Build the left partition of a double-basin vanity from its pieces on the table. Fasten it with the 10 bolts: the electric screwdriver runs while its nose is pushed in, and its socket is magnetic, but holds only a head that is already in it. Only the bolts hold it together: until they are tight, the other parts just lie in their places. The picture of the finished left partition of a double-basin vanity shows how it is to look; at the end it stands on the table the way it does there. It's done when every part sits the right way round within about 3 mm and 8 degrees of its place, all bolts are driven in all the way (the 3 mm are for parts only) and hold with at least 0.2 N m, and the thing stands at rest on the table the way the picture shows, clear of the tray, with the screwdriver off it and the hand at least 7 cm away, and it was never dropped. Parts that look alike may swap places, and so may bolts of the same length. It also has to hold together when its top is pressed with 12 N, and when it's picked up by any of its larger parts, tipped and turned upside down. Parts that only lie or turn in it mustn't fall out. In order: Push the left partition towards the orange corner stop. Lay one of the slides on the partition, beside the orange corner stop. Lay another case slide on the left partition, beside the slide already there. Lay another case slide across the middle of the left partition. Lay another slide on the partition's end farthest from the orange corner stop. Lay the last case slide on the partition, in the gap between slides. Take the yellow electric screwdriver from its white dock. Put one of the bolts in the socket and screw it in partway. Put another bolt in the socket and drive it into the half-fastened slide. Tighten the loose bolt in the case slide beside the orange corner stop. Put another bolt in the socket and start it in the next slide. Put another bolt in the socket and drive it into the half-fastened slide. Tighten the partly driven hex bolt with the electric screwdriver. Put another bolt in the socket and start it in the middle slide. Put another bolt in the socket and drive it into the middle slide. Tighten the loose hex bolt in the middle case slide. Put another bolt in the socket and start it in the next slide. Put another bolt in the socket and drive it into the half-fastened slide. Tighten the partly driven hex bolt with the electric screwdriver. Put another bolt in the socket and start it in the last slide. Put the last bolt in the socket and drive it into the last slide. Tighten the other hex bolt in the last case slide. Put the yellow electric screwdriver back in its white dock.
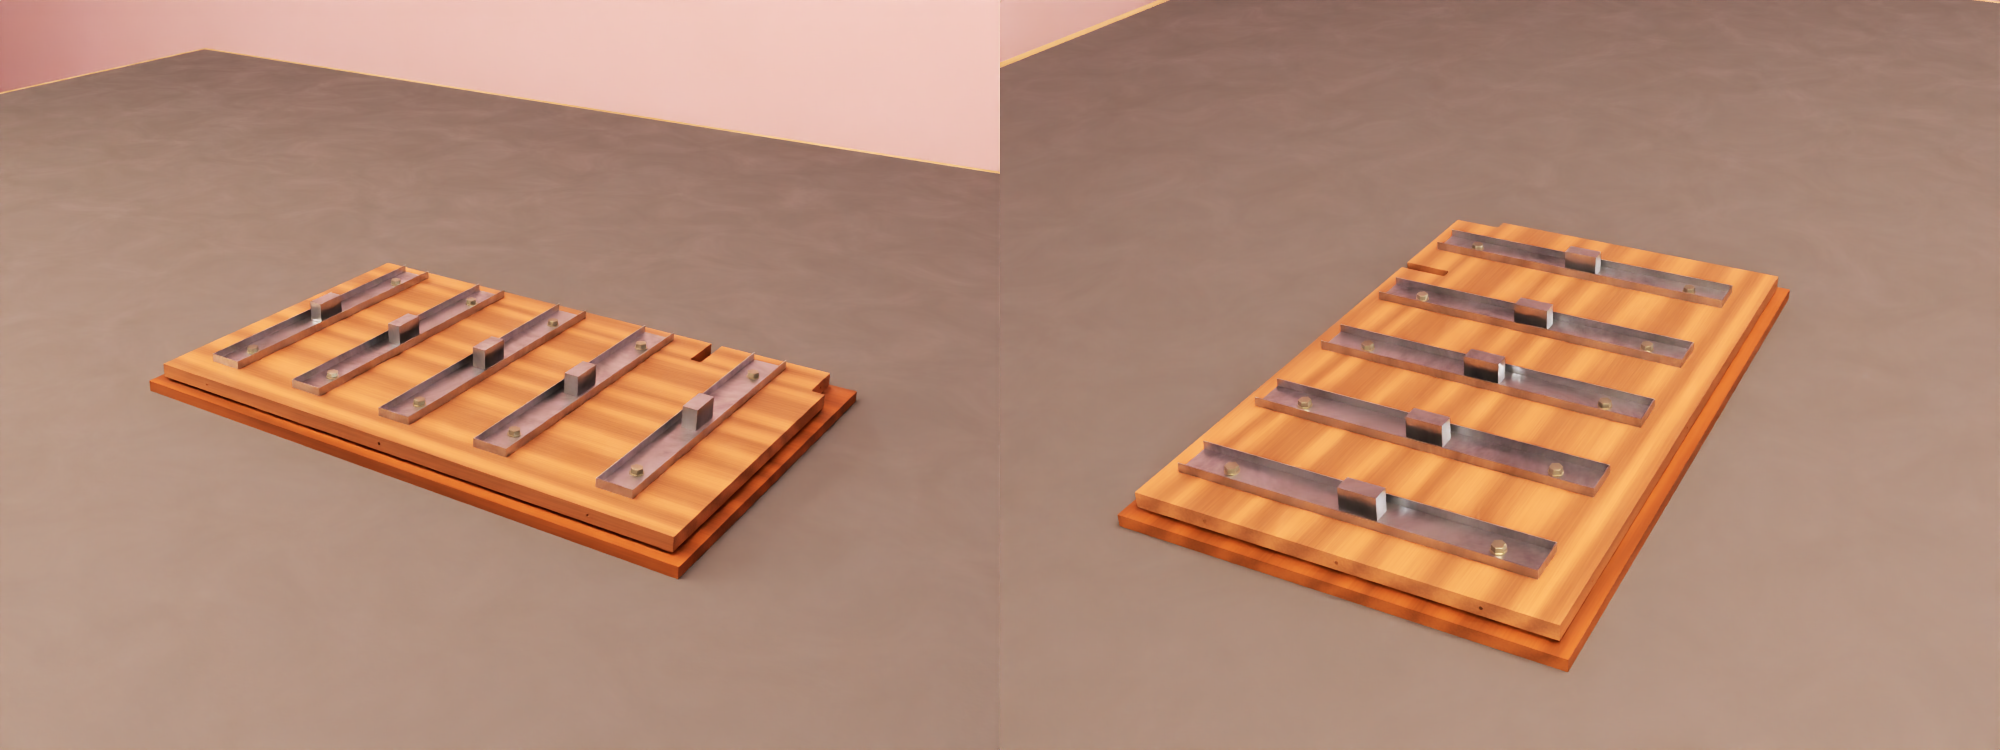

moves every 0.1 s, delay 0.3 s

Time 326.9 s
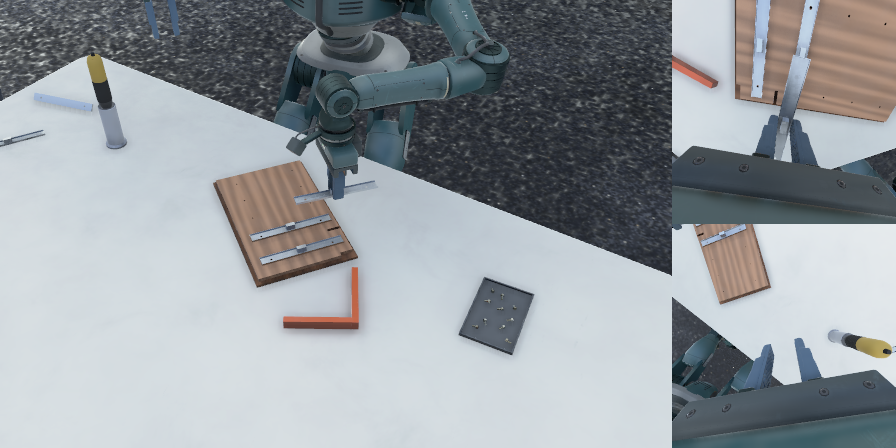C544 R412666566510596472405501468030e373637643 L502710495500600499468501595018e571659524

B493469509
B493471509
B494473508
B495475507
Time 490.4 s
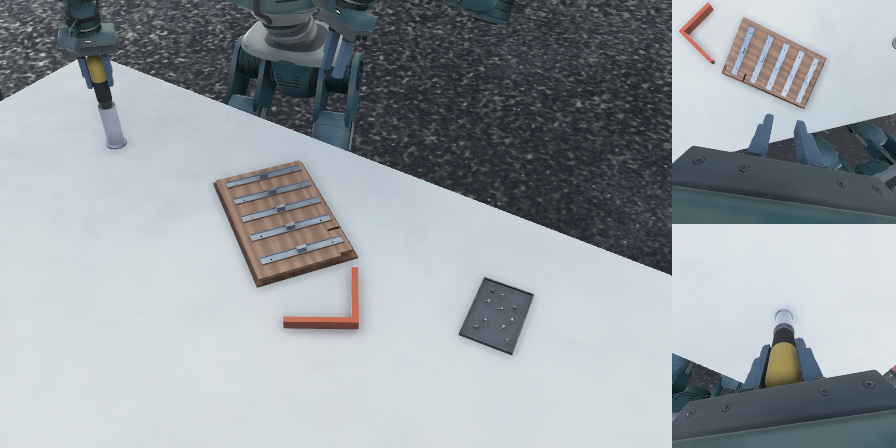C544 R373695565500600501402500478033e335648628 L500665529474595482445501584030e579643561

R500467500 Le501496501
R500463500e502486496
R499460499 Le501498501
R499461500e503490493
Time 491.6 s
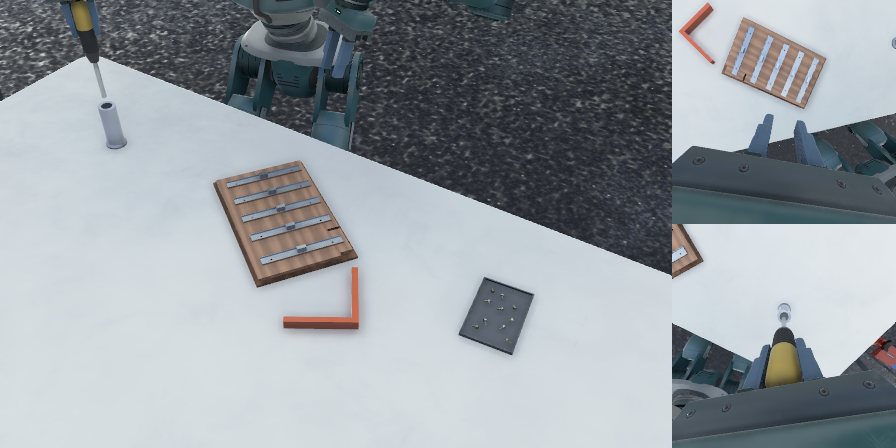C544 R373664565500600501403501478033e337635625 L500665529474595482445501584030e580641562

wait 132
R503499499 L500502500501498500500
R508500497 L499505499502495499500
R518500494 L498512496504490499500
R526500490 L496518494506485499496
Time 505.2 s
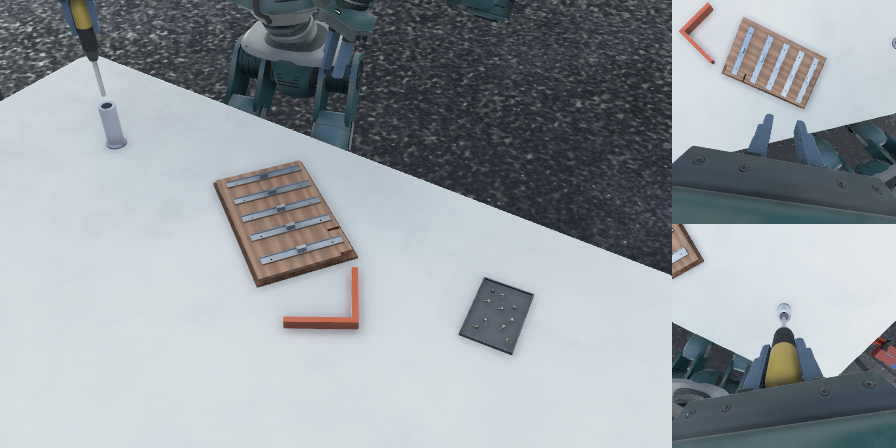C544 R373663565500600501403500478033e337634625 L500665529474595482445501584030e580642562

R535500487 L495525494508480499500
R540500484 L494530493509475498500
R544499482e519489467 L493533493509472497496
R545499481 L492533492508471497500
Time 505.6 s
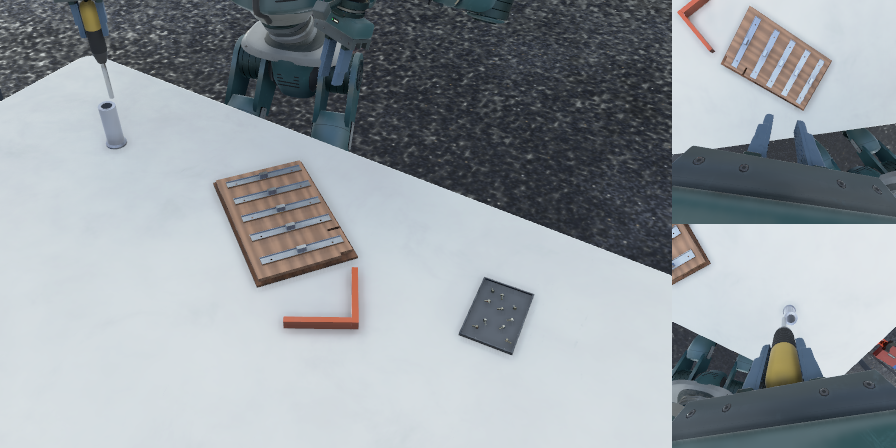C544 R379664562500600501403500478033e339633620 L499670528477596484435497576029e578642560

R545499482 L492533492508471496496
R545499482 L491533491507471496500
R546500483 L492533491506471496496
R546500484 L494531492506471495500
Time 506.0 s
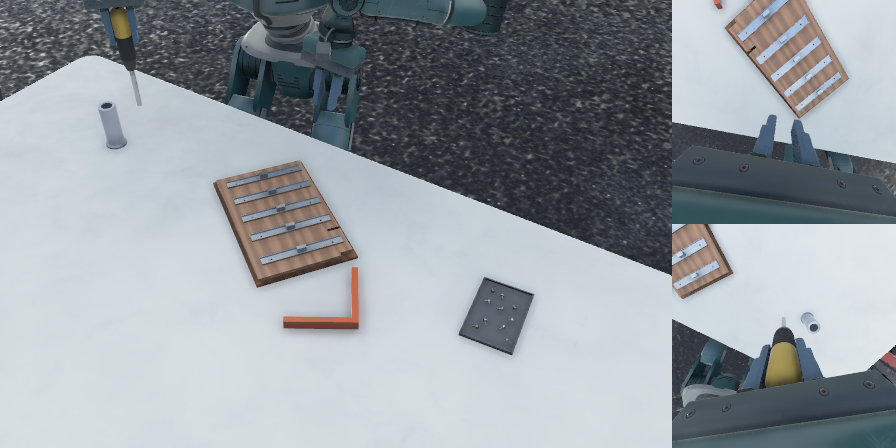C544 R397664555500600502403500478033e347629606 L496683525486598490411492545022e573646555

R542500485 L496527493505474495496e486505490
R536500487 L496524494504478496500
R526500490 L497518496502484497500
R516500494 L499512498501490498500
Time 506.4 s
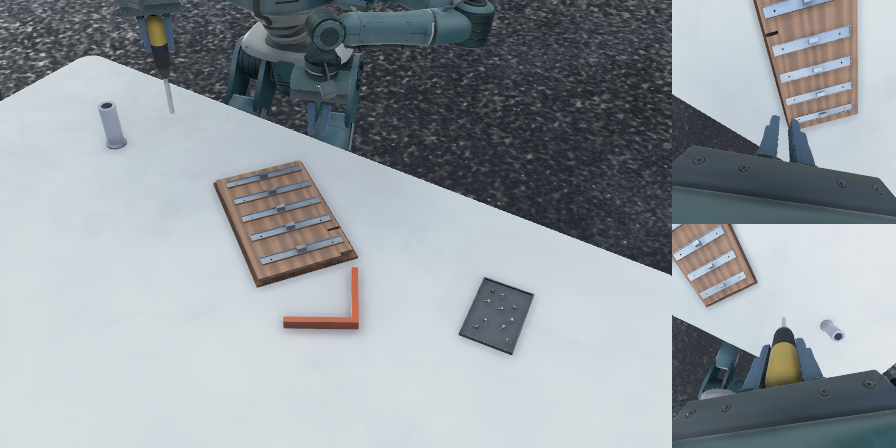C544 R416664548500600502402500478033e359626592 L493696522495600496400495504014e566650549

R507498497 L499505499500495499500
hold
L500500500500500500503
hold
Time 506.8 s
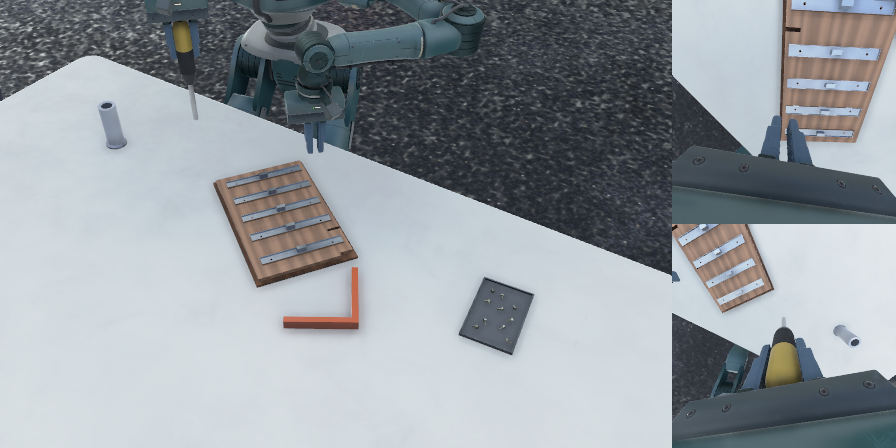C544 R428665544500600502402500478033e368624585 L492704520500600499402500479010e562652546

L500499500500500500496
hold
R500499500
L500500500
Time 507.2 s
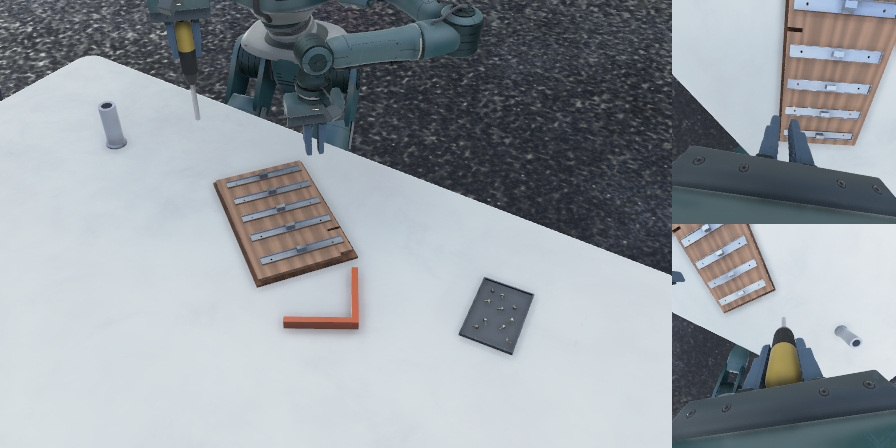C544 R428664543500600501402500478033e368624585 L491705520500600499403500477013e562652546

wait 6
B499500500
B497501500
B494502500
B491502500
B489503500
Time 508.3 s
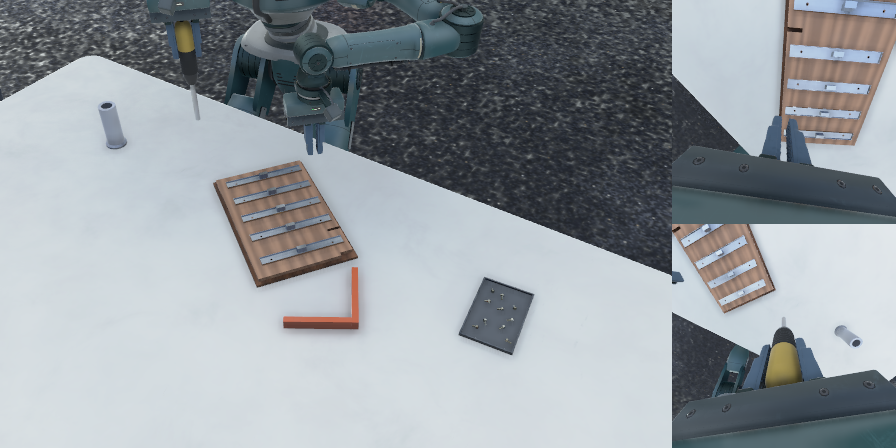C544 R428664544500600501402500478033e368624585 L491705520500600499403500477009e562652546

B487503500
B486504500
B485504500
B486504500
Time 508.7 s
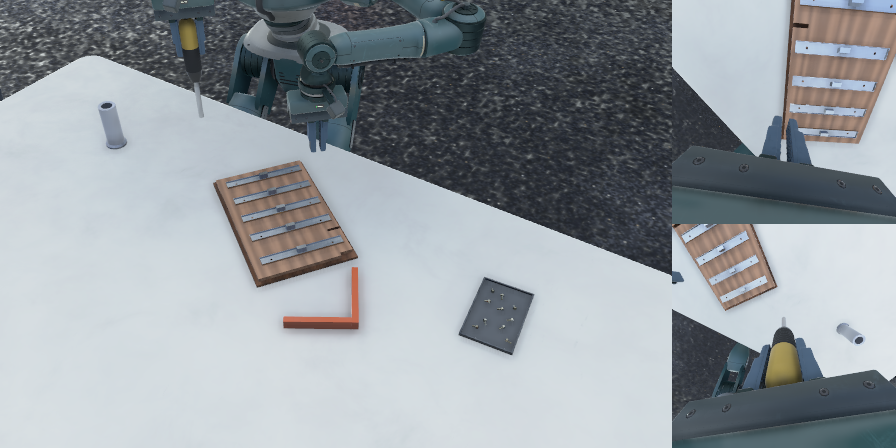C544 R430664546500600501402500478033e370624588 L493705523501600499403500477009e563652549

B487503500
B489503500
B491502500
B494502500
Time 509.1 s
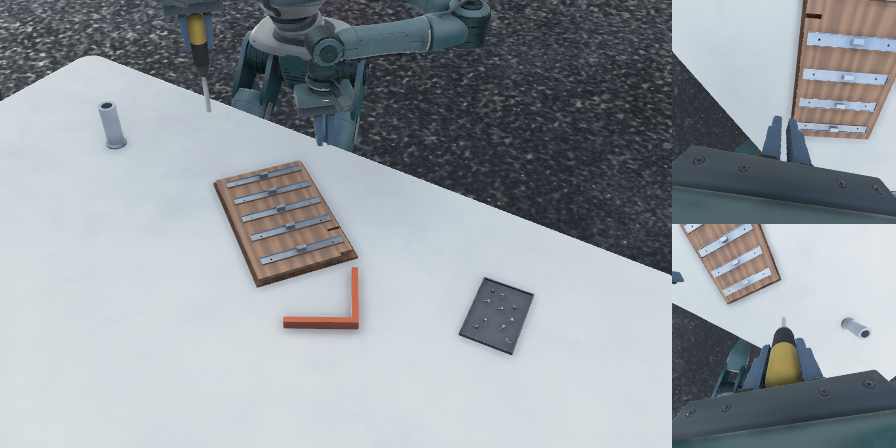C544 R433664552500600501402500478033e373624593 L497705528500600499403500477009e567652554

hold
hold
hold
hold
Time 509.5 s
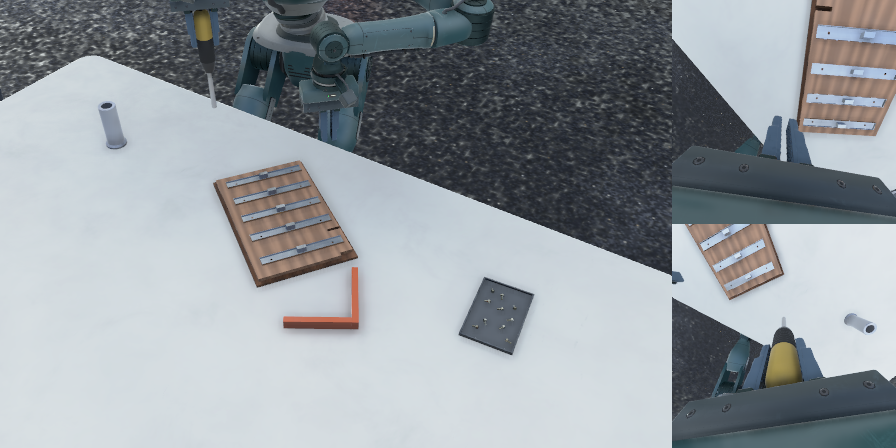C544 R436664555500600501402500478033e375624597 L499705531500600499403500477009e569652558

hold
hold
hold
hold
hold
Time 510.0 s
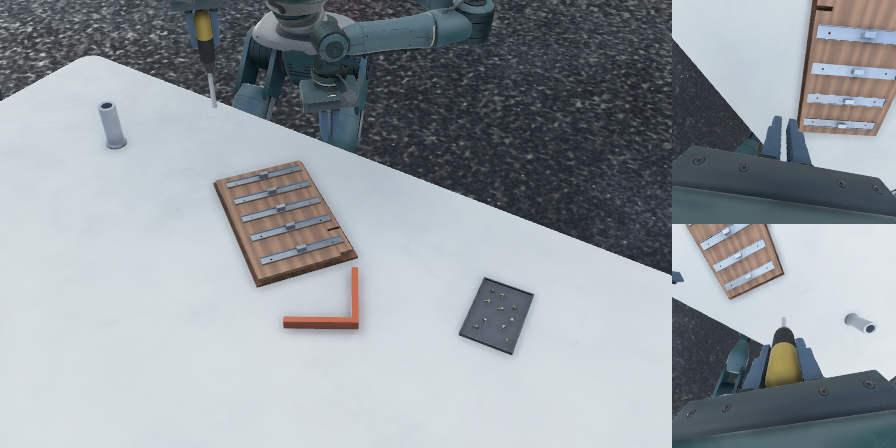C544 R436664555500600501402500478033e375624597 L499705531500600499403500477009e569652558

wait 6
B500501500
B501503499
B501505499
B502508498
B502510497
B503513496
B503515496
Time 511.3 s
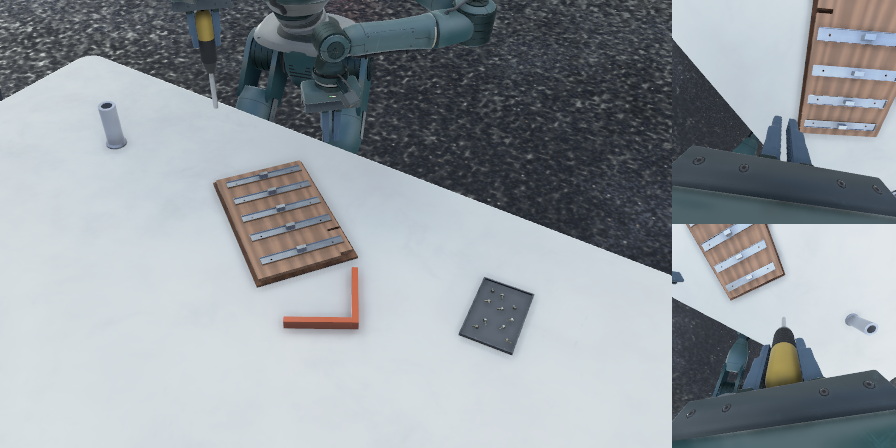C544 R437664554500600501402500478033e376624596 L500705531501600499403500478009e570652557

B504518496
B504520495
B505522494
B505524493
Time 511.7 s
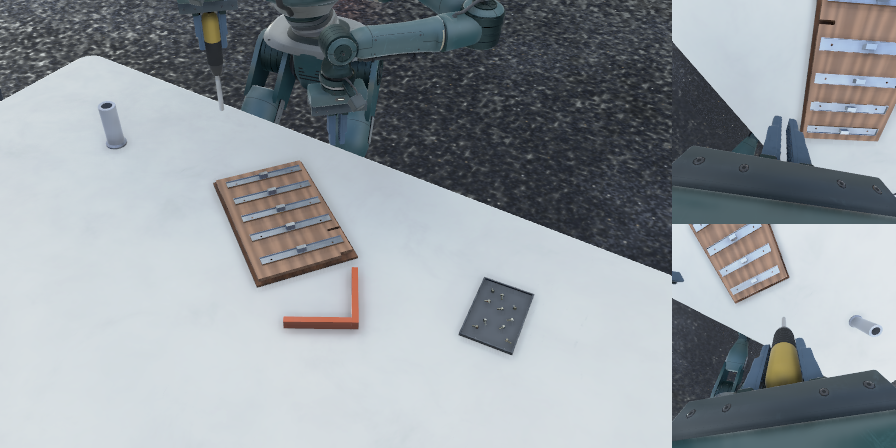C544 R440664552500600501402500479033e380624595 L503705528500600499402500479009e573652553

B506526493
B506528493
B507530492
B507532491
